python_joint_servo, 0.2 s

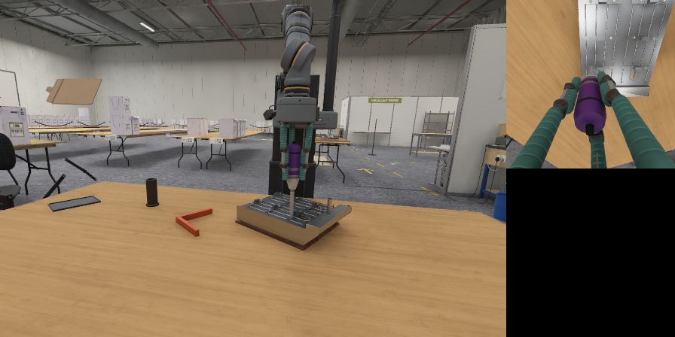R joints 7 -12 52 85 -12 50 -111, 644 18 949, -1 1 -100, -98 -20 0, 36. Torso joints 868. Base. Camera 1294 29 1086, -97 -18 -19, -19 98 2
arm.servo_j([0.131, -0.214, 0.916, 1.485, -0.214, 0.868, -1.935])
arm.gripper.move(0.036)
torso.move(0.868)
base.move(0.000, 0.000, 0.000)

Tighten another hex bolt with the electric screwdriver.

arm.servo_j([0.128, -0.213, 0.926, 1.481, -0.221, 0.862, -1.926])
arm.gripper.move(0.000)
